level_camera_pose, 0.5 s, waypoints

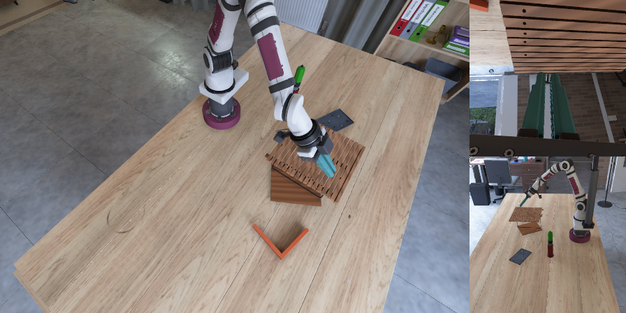R 265 509 248, 61 75 -24, 52 -15 84, 6. Camera 725, 0 87 50, 100 0 0
R566627312561575476552485584006

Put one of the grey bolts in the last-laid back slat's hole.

R560632307557577471546499589000
